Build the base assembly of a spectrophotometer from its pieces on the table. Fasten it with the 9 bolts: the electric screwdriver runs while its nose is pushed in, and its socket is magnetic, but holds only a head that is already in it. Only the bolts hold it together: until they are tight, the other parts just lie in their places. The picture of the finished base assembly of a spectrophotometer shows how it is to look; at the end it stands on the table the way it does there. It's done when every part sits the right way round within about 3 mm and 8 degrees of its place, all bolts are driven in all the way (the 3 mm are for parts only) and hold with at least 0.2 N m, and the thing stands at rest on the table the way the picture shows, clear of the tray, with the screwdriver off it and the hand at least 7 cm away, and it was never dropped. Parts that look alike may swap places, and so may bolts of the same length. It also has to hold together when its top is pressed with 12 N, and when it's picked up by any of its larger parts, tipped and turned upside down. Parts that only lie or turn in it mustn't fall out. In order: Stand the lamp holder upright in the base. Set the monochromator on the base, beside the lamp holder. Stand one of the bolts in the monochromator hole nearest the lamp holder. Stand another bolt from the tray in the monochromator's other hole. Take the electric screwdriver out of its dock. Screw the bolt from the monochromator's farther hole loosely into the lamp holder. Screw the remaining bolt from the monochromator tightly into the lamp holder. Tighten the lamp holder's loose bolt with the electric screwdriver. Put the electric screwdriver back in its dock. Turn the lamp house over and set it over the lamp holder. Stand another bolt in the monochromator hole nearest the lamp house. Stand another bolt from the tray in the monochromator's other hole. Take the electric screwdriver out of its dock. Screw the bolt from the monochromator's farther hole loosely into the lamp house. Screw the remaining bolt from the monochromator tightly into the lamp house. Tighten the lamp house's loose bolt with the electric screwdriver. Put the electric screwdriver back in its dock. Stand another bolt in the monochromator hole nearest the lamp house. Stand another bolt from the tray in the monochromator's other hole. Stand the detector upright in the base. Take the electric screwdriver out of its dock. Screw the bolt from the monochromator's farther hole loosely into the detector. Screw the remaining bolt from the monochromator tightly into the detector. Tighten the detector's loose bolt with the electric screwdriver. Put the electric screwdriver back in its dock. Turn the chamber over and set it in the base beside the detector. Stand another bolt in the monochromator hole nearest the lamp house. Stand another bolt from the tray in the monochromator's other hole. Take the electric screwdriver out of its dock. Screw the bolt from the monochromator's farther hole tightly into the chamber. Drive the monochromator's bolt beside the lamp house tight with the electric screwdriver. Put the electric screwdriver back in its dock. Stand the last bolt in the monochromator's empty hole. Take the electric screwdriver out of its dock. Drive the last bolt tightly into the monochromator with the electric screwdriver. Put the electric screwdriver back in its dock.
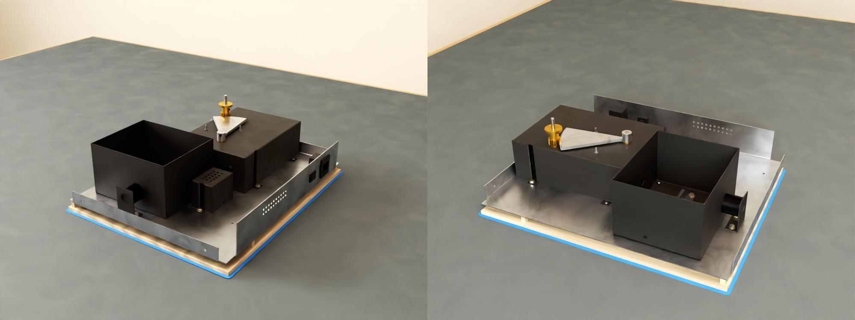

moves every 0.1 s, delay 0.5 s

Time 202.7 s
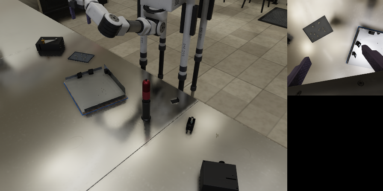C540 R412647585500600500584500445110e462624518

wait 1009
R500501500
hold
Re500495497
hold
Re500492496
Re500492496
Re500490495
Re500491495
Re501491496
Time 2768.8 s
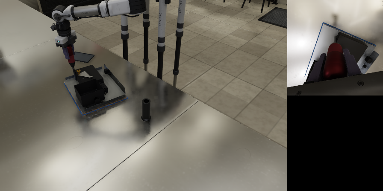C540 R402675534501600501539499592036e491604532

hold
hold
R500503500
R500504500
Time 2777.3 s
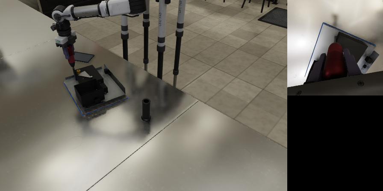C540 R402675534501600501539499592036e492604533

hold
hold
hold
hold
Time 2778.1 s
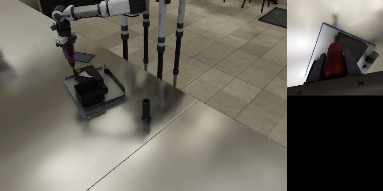C540 R402675534501600501539499592036e492604533

hold
R500501500
hold
R500503500
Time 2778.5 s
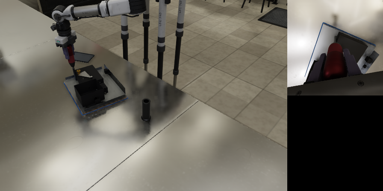C540 R402675534501600501539499592036e492604533

hold
R500503500
R500503500
hold
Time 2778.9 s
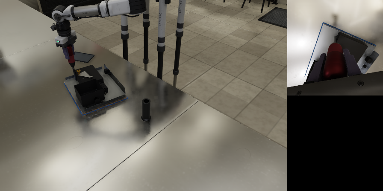C540 R402675534501600501539499592036e492604533

R500503500
hold
R500503500
hold
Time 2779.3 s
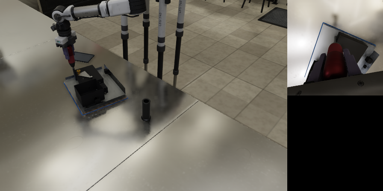C540 R402676534501600501539499592036e491604532

hold
R500503500
hold
hold
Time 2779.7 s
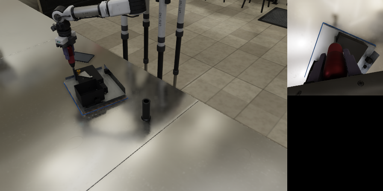C540 R402676534501600501539499592036e491604532

hold
hold
hold
R500502500
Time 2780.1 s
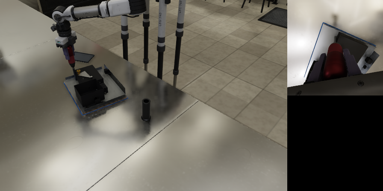C540 R402676534501600501538499593036e492604532

R500500500
R499499500
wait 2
R500501500
hold
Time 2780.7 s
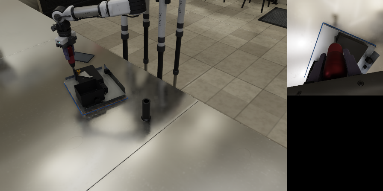C540 R402676534501600501539499592036e491604532

hold
hold
hold
hold
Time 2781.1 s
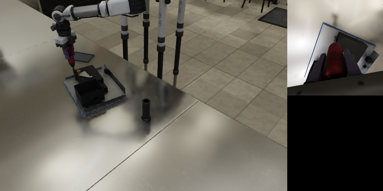C540 R402675534501600501539498592036e491604532

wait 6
R500499500
R500497500
R500495500
R500493500
R500491500
R500494500
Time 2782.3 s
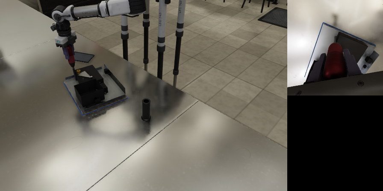C540 R402675534501600501539499592036e491604532

hold
hold
R500499500
hold
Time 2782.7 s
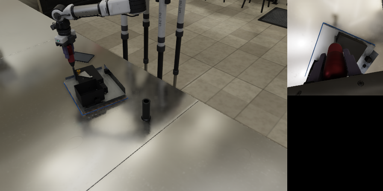C540 R402674534501600501539499592036e492603533

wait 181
R500496500
R499493500
R499484499
R501475498
R505466495
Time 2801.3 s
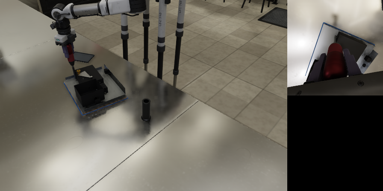C540 R402673534501600501539499592036e492603533

R510461493
R517464488
R524472484500499500500
R528481480
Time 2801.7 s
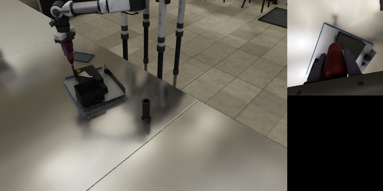C540 R402668534501600501539499592036e492601533

R531489477500499500500
R533495476
R534498476500499500500
R535498475
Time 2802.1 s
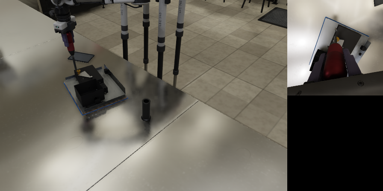C540 R408653530500600501539499592036e496594536

R535498474
R535498473500499500500
R535498474
R535498474499499500500
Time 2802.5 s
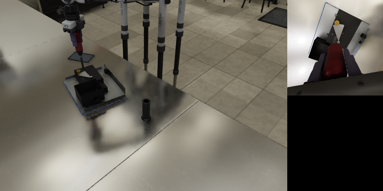C540 R422650520500600501537499593036e508593539

R536498474
R536497474500499500500
R535497475
R534497475500499500500
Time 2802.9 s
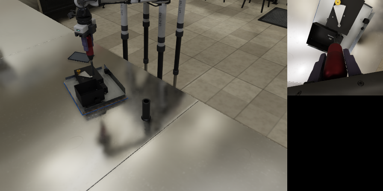C540 R437649509500600501536499593036e519595543

R533497475
R534498475
R534498476499499500500
R535498476
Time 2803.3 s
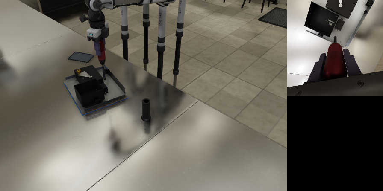C540 R453649497499600501535499594036e527597547

R535499476500499500500
R535499476
R535498475500499500500
R535497475
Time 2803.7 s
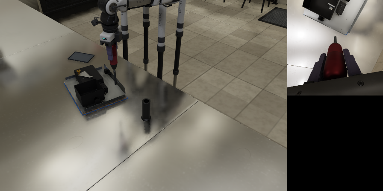C540 R466648488499600501534499594036e532598550

R534498476499499500500
R532499478
R529499481500499499500
R522499486
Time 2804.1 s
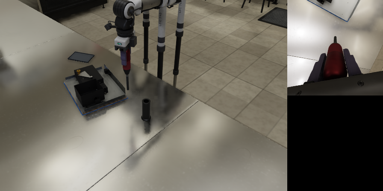C540 R484648476499600501533499594036e534600551

R513499491
R506499496499500500500
hold
hold
